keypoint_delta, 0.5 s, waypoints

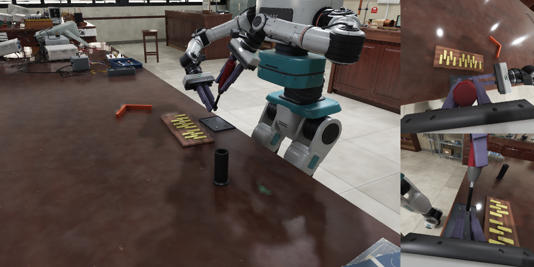R 48 419 1206, 40 62 -67, -86 0 -51, 15. L 80 301 1136, -50 83 23, -45 -48 75, 33. Base. Camera 489, 0 40 91, 100 0 0

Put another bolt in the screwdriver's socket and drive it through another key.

R477497506497498495507498501 L451477512530532449501495497 B500500500
